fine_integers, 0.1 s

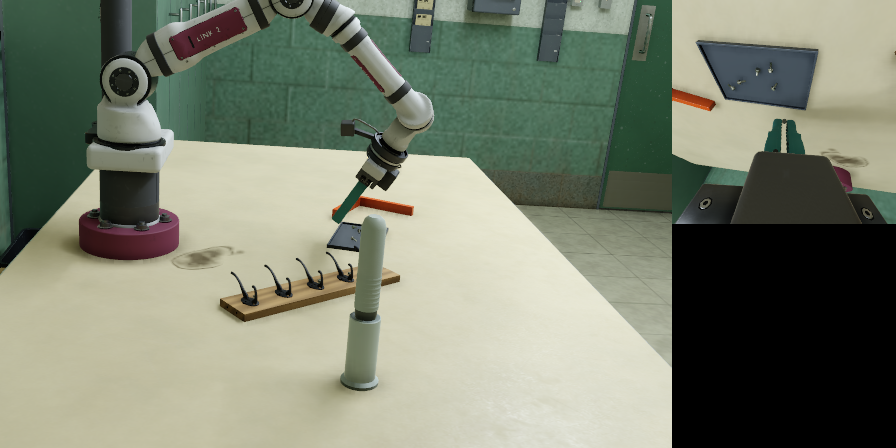R 372 52 819, -44 28 -85, -33 -94 -14, 6. Camera 238 -1351 1252, 9 95 -31, 99 -7 8
37249,5153,81854,-28010,4205,7254,620

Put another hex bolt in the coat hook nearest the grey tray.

36914,3015,82617,-28747,2554,5559,0
